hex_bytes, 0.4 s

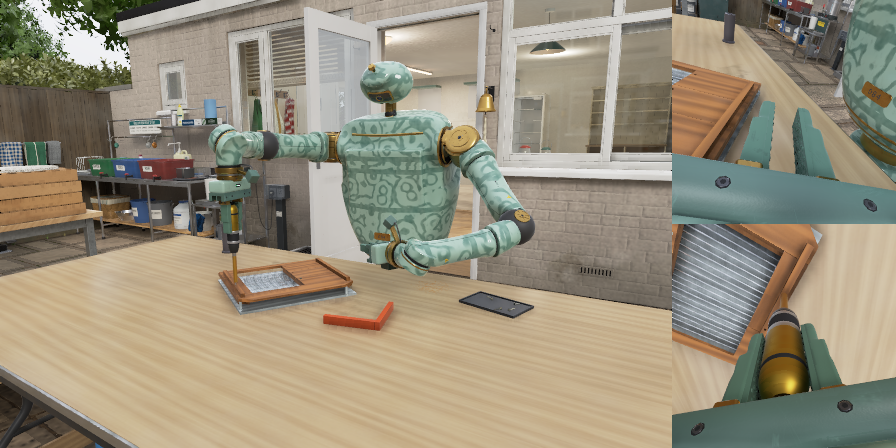R -266 225 1154, -1 100 0, -42 0 -91, 30. L 83 308 1252, -50 8 86, 86 0 50, 18. Base. Camera 1182, 0 19 98, 100 2 0

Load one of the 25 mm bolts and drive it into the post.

800800800800800800D6F800800800800800800D61800800800
